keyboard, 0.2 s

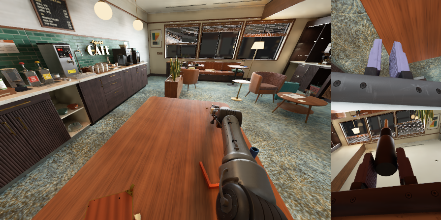R 450 480 895, 25 21 94, -97 1 26, 34. L -563 402 -245, 0 100 0, 70 0 -71, 17. Base. Head -74 29. Camera 574, 0 48 88, 100 0 0

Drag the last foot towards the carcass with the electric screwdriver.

R> f16 w4 k1 q2 x34
